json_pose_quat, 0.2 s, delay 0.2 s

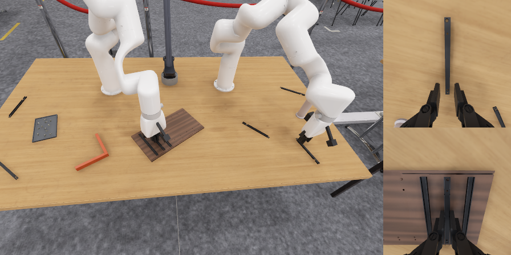R 457 -84 799, 1 0 -100, 57 -82 1, 9. L 520 612 810, -1 0 -100, 27 -96 0, 26. Camera 1005 -18 1514, -63 11 -77, 11 99 6
{"right": {"position": [0.457, -0.084, 0.799], "rotation": [0.003, 0.954, 0.298, 0.003], "gripper": 0.009}, "left": {"position": [0.520, 0.612, 0.810], "rotation": [0.002, 0.991, 0.134, -0.003], "gripper": 0.026}}

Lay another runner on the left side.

{"right": {"gripper": 0.000}, "left": {"position": [0.520, 0.611, 0.797], "rotation": [-0.002, 0.991, 0.135, -0.001]}}
